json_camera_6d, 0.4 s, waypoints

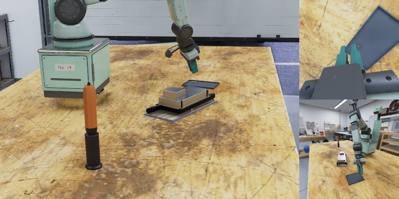R 199 -138 2113, 28 70 66, 40 53 -74, 11. Camera 570, -2 -95 -30
{"arm": {"position": [0.199, -0.138, 2.113], "rotation": [0.872, -0.472, 0.131, 0.401, 0.535, -0.744], "gripper": 0.011}}

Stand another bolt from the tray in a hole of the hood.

{"arm": {"position": [0.202, -0.131, 2.115], "rotation": [0.970, -0.243, -0.022, 0.119, 0.549, -0.827], "gripper": 0.018}}
